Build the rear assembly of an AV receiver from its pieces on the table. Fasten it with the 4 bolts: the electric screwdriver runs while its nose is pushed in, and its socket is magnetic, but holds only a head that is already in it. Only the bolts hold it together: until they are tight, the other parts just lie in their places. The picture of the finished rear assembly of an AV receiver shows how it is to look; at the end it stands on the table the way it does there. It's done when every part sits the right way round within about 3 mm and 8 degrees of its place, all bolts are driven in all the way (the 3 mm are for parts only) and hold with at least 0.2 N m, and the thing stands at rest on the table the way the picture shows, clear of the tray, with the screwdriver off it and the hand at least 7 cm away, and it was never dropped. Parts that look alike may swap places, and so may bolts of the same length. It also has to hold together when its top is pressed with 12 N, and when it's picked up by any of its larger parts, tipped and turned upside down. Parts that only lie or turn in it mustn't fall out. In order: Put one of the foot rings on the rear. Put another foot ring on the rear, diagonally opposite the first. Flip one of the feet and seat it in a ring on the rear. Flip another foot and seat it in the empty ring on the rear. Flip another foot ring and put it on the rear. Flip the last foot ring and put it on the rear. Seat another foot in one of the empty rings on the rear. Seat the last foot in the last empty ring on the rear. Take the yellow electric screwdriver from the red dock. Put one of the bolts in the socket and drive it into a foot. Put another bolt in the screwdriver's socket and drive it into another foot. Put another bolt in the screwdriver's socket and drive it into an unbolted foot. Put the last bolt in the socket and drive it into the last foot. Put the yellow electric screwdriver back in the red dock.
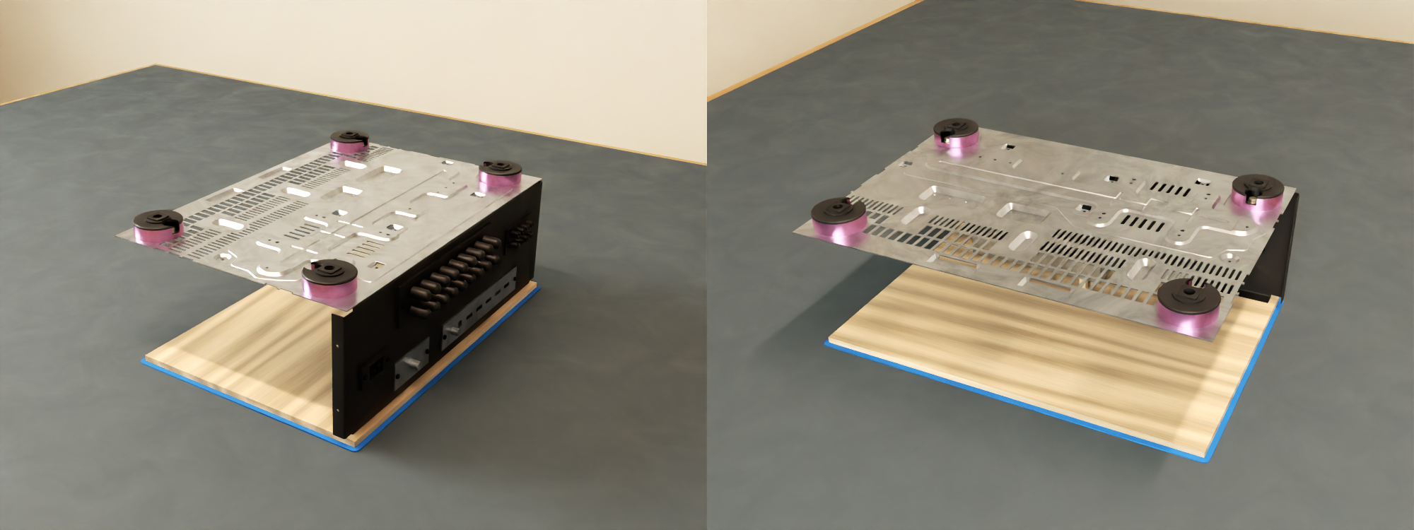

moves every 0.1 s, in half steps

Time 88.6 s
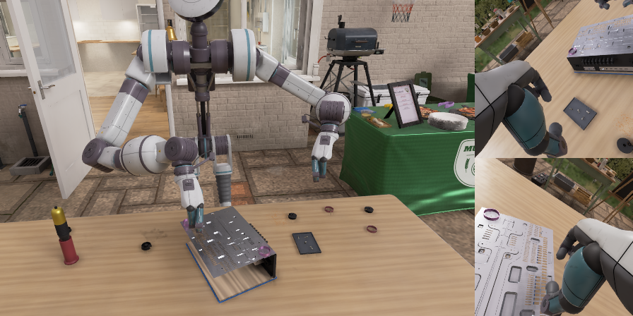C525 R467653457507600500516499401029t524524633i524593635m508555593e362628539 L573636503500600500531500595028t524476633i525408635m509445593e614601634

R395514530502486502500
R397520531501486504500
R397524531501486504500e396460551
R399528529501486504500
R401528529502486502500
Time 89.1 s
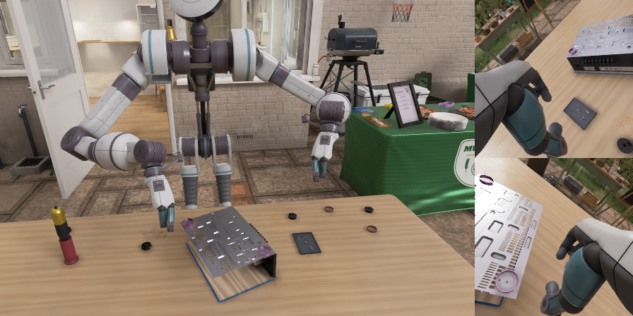C525 R439659465503600501530500405029t524524633i524593635m508555593e336620552 L573635503500600500531500595028t524476633i525408635m509445593e614601634

R403536530502486502500
R406540528500486502500
R408548526500486502500
R412554525502486502500
R421556523502488502500
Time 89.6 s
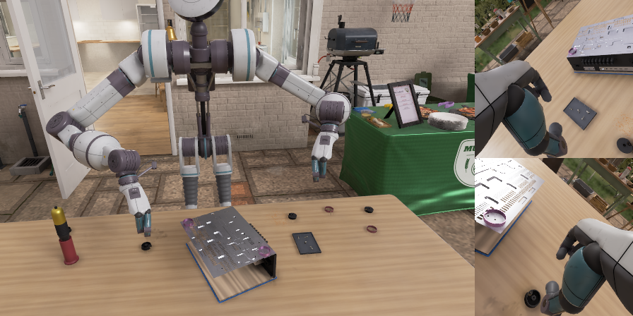C525 R416670472501600501541501409029t524524633i524593635m508555593e316608566 L573635503500600500531500595028t524476633i525408635m509445593e614601634

R433554521500490502500
R453542514500492502500
R470530511500494502500
R487514504
hold
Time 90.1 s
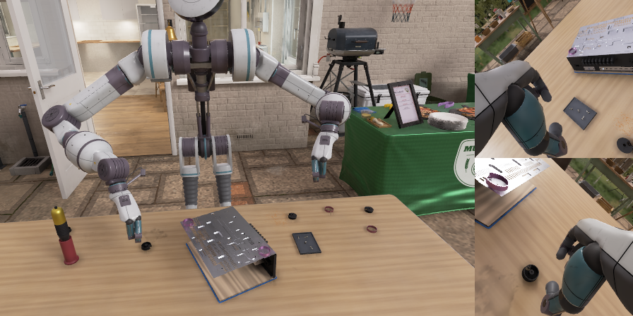C525 R407678475500600501546501411029t524524633i524593635m508555593e310603572 L573636503500600500531500595028t524476633i525408635m509445593e614601634

hold
R500500500
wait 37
R500502500
R506506503500502500500e501500496
R511512506500506500500
R519522507500510500500
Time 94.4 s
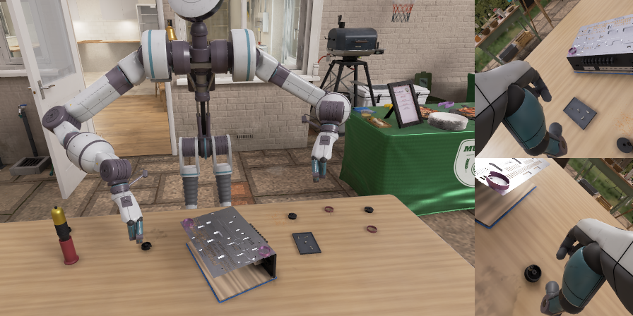C525 R408680475500600501544501410029t524524633i524593635m508555593e310603572 L573636503500600500531500595028t524476633i525408635m509445593e614601634

R525530510500512500500
R525540510500514500500
R521542510498514500500
R513542506498510500500
R510534504498506500500
